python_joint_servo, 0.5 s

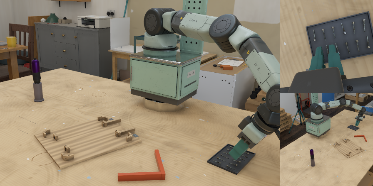R joints -72 87 -38 40 28 86 149, 316 436 48, -7 -47 -88, -99 16 0, 13. Camera 1094 614 485, -78 -53 -33, -57 82 2
arm.servo_j([-1.252, 1.514, -0.671, 0.706, 0.495, 1.498, 2.592])
arm.gripper.move(0.013)

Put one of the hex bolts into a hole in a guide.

arm.servo_j([-1.247, 1.551, -0.665, 0.672, 0.490, 1.482, 2.584])
